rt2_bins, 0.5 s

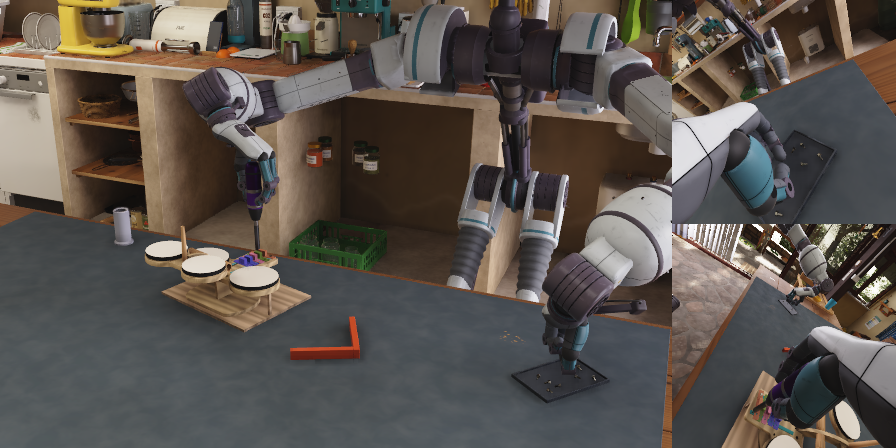R 617 -409 968, 5 3 -100, 21 98 4, 24, tips 22 36 153, 33 79 154, 9 81 154. L 731 305 789, -4 2 -100, 91 41 -3, 0, tips 24 -45 133, 27 -72 136, 9 -54 93. Base. Camera 2017 472 1547, -84 -41 -37, -44 90 0

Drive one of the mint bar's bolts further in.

0 131 128 142 127 127 80 236 128 128 128 128 128 128 128 128 128 128 128 128 128 128 128 255 128 128 128 128 128 128 128 128 128 128 128 128
